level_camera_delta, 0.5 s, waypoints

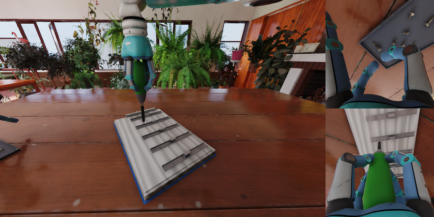R -67 79 328, 1 100 1, 93 0 -36, 27, tips 0 -21 122, 20 0 122, 0 19 122, -21 0 122. L -539 206 239, 0 100 -1, 97 0 -22, 10, tips 0 12 111, 90 0 114, 0 -12 111, -96 0 109. Base. Head -24 25. Camera 244, 0 42 91, 100 0 0

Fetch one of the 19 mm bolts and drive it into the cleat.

R500499500500500500485t500529480i460506466m502458464r538506470 L500506500500500500500t500499500i504500497m500500500r500500500 B500500500 E499500
